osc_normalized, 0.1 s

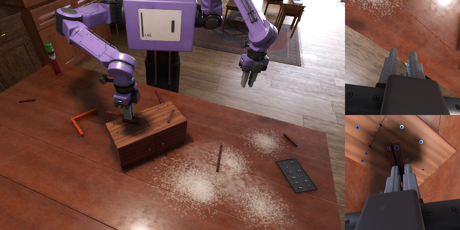R 575 -90 216, -1 -1 -100, 97 -22 -1, 9. L 420 379 272, 0 0 -100, 12 -99 0, 20. Base. Camera 1167 74 785, -73 0 -69, -2 100 3

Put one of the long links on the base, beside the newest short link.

[0.009, 0.012, -0.047, 0.000, 0.000, 0.000, 1.00, 0.000, 0.000, 0.000, 0.000, 0.000, 0.000, 0.57, 0.000, 0.000, 0.000]
